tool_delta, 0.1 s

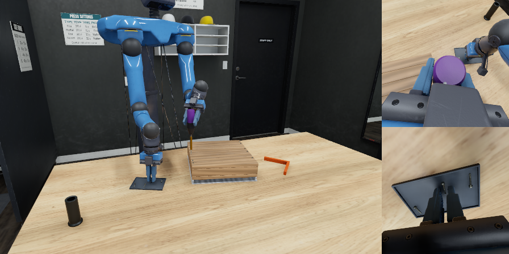R -185 534 921, -2 99 -17, 99 0 -14, 12. L -6 295 1026, -26 63 -73, -94 0 33, 41. Base. Camera 1317, 0 30 95, 100 1 0

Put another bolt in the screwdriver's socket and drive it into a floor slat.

R501499505500500500500 L499501501500500500490 B500500500
